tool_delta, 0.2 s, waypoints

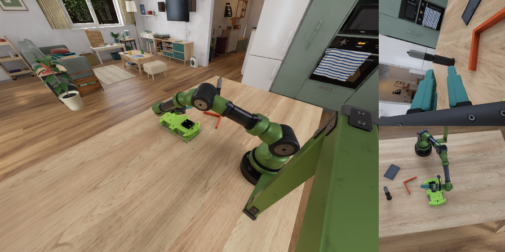R 22 420 665, 83 18 53, 13 86 -49, 21. Camera 553, 0 67 74, 100 0 0

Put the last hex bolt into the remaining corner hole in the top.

R531515558474525543505
